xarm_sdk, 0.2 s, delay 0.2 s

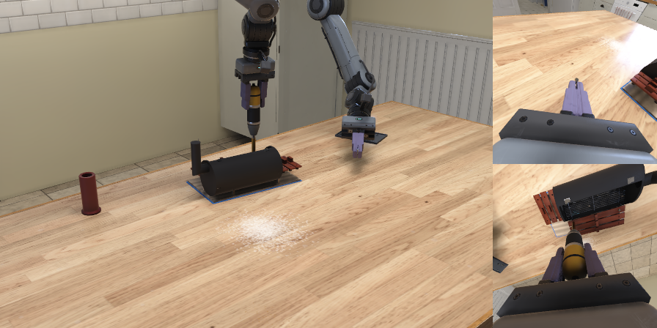R 284 -211 211, -12 3 -99, -24 -97 0, 36. L 470 14 66, 59 -68 -43, -76 -65 0, 2. Base. Camera 1437 -1178 647, -72 59 -38, 64 77 -1
right.set_servo_cartesian([284.4, -210.8, 210.9, 179.9, 7.1, -13.9])
right.set_gripper_position(325)
left.set_servo_cartesian([469.5, 14.2, 66.0, -179.6, -64.4, -49.8])
left.set_gripper_position(16)
base.move(0.0, 0.0, 0.0)

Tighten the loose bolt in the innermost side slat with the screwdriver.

right.set_servo_cartesian([284.1, -211.0, 207.9, 180.0, 7.1, -13.9])
right.set_gripper_position(0)
left.set_servo_cartesian([469.4, 14.5, 66.0, -179.6, -64.4, -49.8])
left.set_gripper_position(0)
base.move(0.1, -0.2, 0.0)
